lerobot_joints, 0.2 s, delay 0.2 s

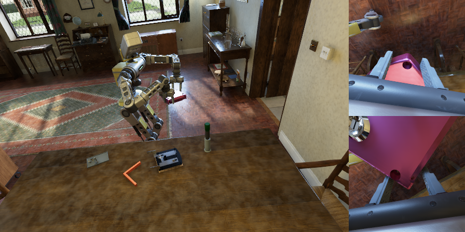R joints 51 59 -39 115 -93 103 -34, 396 -254 220, 3 21 -98, 99 -16 -1, 59. L joints 84 11 -81 89 -90 88 -26, 418 -54 215, -6 -20 -98, 97 -23 -1, 58. Torso joints 413. Base. Camera 774 -1520 987, -22 79 -57, 98 19 -11
{"right_j1.pos": 51.4, "right_j2.pos": 59.4, "right_j3.pos": -38.7, "right_j4.pos": 115.0, "right_j5.pos": -93.5, "right_j6.pos": 102.9, "right_j7.pos": -33.6, "right_grip.pos": 54, "left_j1.pos": 84.2, "left_j2.pos": 11.3, "left_j3.pos": -80.5, "left_j4.pos": 88.7, "left_j5.pos": -89.9, "left_j6.pos": 87.7, "left_j7.pos": -26.4, "left_grip.pos": 53, "t1.pos": 412.8, "forward.pos": 0.0, "left.pos": 0.0, "turn_left.pos": 0.0}

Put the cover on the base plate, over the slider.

{"right_j1.pos": 51.1, "right_j2.pos": 58.8, "right_j3.pos": -38.4, "right_j4.pos": 115.2, "right_j5.pos": -92.3, "right_j6.pos": 101.6, "right_j7.pos": -34.1, "right_grip.pos": 50, "left_j1.pos": 83.9, "left_j2.pos": 10.9, "left_j3.pos": -79.8, "left_j4.pos": 88.8, "left_j5.pos": -89.9, "left_j6.pos": 86.1, "left_j7.pos": -25.6, "left_grip.pos": 50, "t1.pos": 413.0, "forward.pos": -75.9, "left.pos": 0.0, "turn_left.pos": 0.0}
